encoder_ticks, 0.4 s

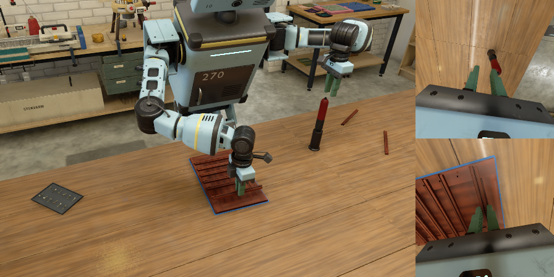R joints 98 25 -84 82 -106 85 -31, 553 -122 805, 0 1 -100, 100 -4 0, 11. L joints 120 58 -73 116 -78 108 149, 431 280 1054, 0 0 -100, -100 3 0, 25. Torso joints 409. Base. Camera 1305 -531 1604, -77 30 -57, 35 94 1
3166,2333,1088,2984,845,3014,1701,11,3418,2708,1223,3373,1156,3272,3739,25,409,0,0,2048

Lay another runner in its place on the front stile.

3154,2319,1079,2962,835,3003,1693,0,3418,2708,1223,3373,1156,3272,3739,25,409,0,0,2048
